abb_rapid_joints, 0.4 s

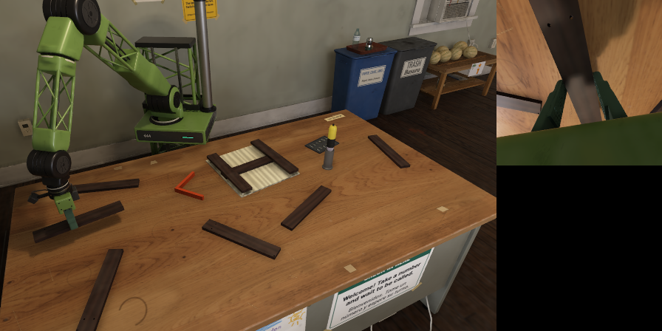R joints 7 42 107 0 31 -136, 829 -99 65, 0 0 -100, -78 -63 0, 47. Torso joints 569. Base. Camera 1632 581 876, -83 -8 -56, -10 100 -1
MoveAbsJ [7.3,41.7,106.7,-0.1,31.4,-136.1], vmax, fine, tool0;
g_MoveTo 47.0;
Set_torso [569.5];
Set_base [0.0,0.0,0.0];

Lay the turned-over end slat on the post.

MoveAbsJ [7.3,39.5,105.7,-0.1,34.6,-136.1], vmax, fine, tool0;
g_MoveTo 37.3;
